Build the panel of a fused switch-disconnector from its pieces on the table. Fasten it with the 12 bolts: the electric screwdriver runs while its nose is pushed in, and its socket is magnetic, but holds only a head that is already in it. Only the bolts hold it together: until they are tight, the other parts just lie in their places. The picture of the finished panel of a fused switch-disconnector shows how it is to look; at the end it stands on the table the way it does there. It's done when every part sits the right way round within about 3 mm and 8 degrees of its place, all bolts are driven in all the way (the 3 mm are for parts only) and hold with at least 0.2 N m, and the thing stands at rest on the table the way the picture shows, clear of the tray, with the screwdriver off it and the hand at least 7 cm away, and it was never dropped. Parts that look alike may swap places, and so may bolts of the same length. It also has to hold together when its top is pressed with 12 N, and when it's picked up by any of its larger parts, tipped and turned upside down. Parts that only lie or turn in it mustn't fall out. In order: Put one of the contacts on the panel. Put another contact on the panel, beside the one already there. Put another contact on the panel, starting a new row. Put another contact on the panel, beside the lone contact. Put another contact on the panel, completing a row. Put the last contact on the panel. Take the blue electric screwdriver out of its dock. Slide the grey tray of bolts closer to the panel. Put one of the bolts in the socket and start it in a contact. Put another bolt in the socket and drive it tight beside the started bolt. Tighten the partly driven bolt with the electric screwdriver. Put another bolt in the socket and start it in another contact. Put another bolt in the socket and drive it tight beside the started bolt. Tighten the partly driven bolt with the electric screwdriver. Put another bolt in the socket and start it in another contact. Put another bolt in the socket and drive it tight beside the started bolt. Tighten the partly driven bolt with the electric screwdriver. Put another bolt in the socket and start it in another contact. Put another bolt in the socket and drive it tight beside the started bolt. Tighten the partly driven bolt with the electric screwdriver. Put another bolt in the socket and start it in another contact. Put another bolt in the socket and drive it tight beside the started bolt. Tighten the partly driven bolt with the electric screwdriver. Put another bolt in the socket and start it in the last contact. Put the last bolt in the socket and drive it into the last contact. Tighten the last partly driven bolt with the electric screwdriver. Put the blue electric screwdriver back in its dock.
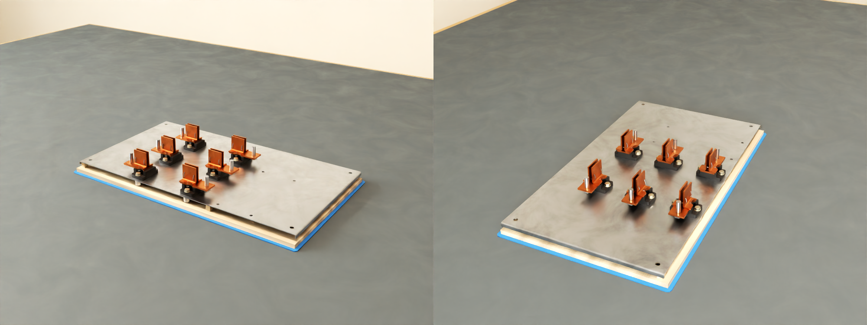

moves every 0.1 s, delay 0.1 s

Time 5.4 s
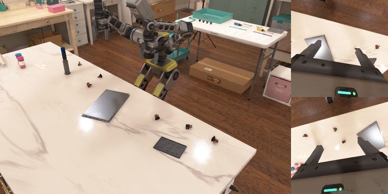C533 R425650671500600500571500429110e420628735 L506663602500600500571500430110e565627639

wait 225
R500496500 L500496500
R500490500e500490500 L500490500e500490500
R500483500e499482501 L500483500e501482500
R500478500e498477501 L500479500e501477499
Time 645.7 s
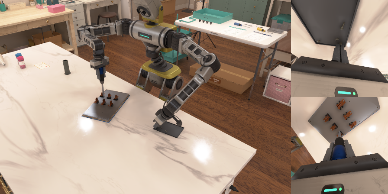C533 R431692600501600499429500429031e397641665 L515729525461587531437500422001e584639541

hold
hold
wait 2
L501500501
R500503500 L501494501
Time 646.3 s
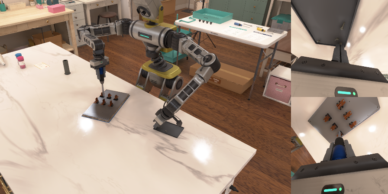C533 R431692601501600498429500429031e397641665 L515729525461587531437500422001e584639541

R500504500 L499488502498504502500
R499505500 L495485505495513507500
R499505501 L492487509492522512500
R500505501 L490492512490528515500
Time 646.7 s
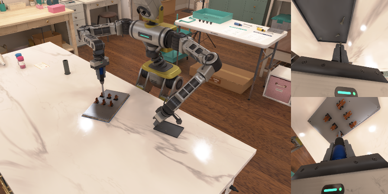C533 R431692601501600498429500429031e397641665 L514725526460586532431494428001e586638542

L489496515489531517500
R500505500 L488497515489532518500
L488498515488531518500
L488499515487531519500
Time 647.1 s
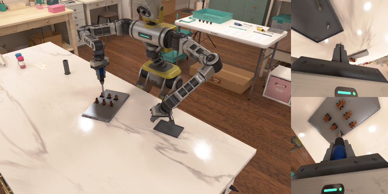C533 R431693601501600498429500429031e397641666 L509723532455581537412466467001e587639542

L488499515487530519500
L488498514487530520500
L488497514486530520500
L489498514486529521500
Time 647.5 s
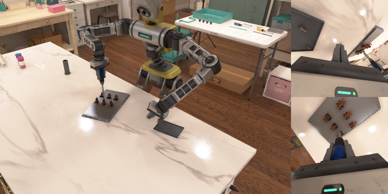C533 R431693601501600498429500429031e397641665 L504722538451576543421440515001e586642542

R500504500 L490498515485528522500
R500504499 L490497515485528522500
L490497515485527522500e496503499
R500504500 L489497515485527523500
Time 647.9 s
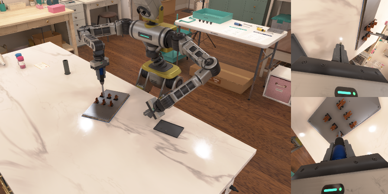C533 R431693600501600499429500429031e397641665 L500721545447570548458429557001e585644542

L489498515484526524500
R500505500 L489499515484526524500
L489498515484525524500
L489498514484524525500
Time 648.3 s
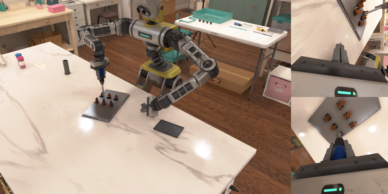C533 R431693600501600499429500429031e397641665 L495720551444564554509440580001e584647542

L490498514483523526500
L490497513483523526500
L489497513484522524500
L488497514486519521500
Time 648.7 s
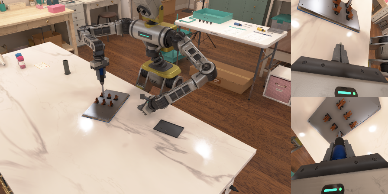C533 R431693600501600499429500429031e397641665 L490718557442556558554473580001e582651542

L489498513490514515500
L491499511495508508500e493502497
L494500507
L496500503
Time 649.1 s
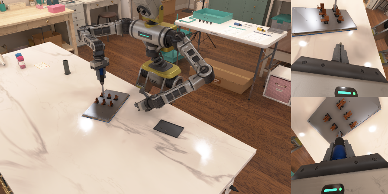C533 R431693600501600499429500429031e397641665 L486718563442552562573499568001e579654541

R500502500 L499500501500500500500
R500501500
R500500500
R500499500
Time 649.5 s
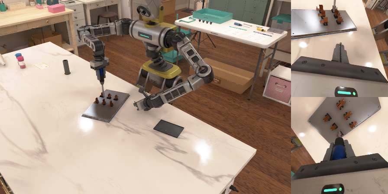C533 R431693600501600499429500429031e397641665 L485717564442552563573500568001e579654541

R500499500
hold
hold
hold
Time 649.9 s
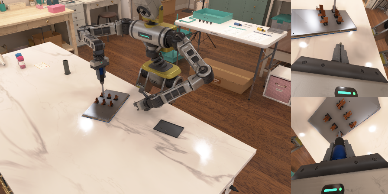C533 R431693600501600499429500429031e397641665 L485718564442552563573500568001e579654541

hold
hold
hold
hold
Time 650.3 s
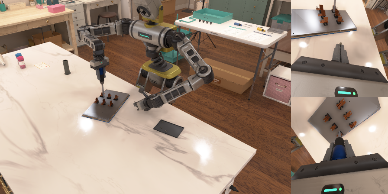C533 R431693600501600499429500429031e397641665 L485717564442552563573500568001e579654541

hold
hold
hold
R500499500
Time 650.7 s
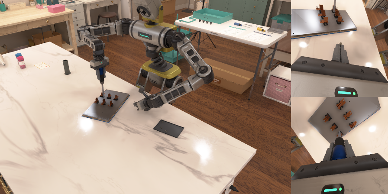C533 R431693600501600499429500429031e397641665 L485717564442552563573500568001e579654541

R500493500
R499485499
R496475500
R492474503
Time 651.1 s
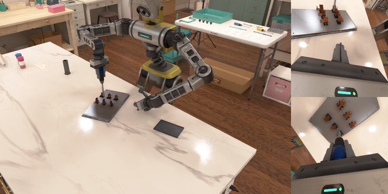C533 R431690600501600499429500429031e397640665 L485718564442552563573500568001e579654541

R486490506
R483509507
R488517505
R496514502
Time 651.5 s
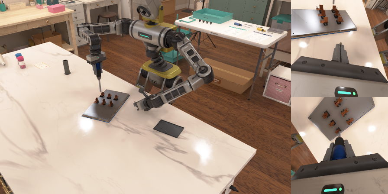C533 R425686602501600498429500429031e396638669 L485717564442552563573500568001e579654541

R500509500
R500505500
R500502500
R501501500
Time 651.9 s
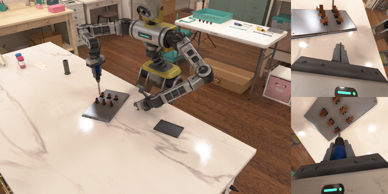C533 R424691603501600499429500429031e396640670 L485718564442552563573500568001e579654541

R501501500
R501501500
R501501499
R502501499
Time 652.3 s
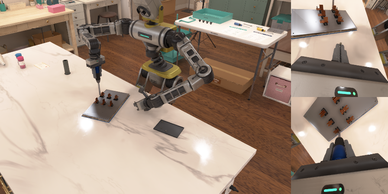C533 R424691603501600499429500429031e396640670 L485718564442552563573500568001e579654541

hold
R502501499
R501502499
R500503500
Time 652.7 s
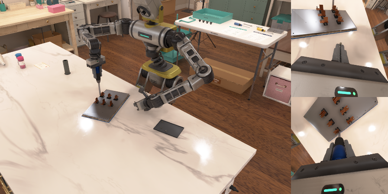C533 R425691602501600499429500429031e396640669 L485718564442552563573500568001e579654541

R500504500
R500504500
R500504500
hold
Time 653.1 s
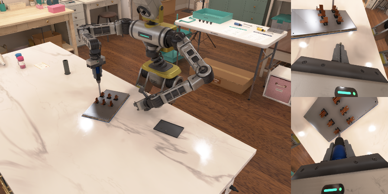C533 R425692602501600499429500429031e396641669 L485718564442552563573500568001e579654541

hold
hold
hold
hold
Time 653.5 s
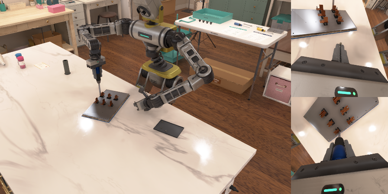C533 R425692602501600499429500429031e396641669 L485718564442552563573500568001e579654541

R500501500
hold
R500501500
hold
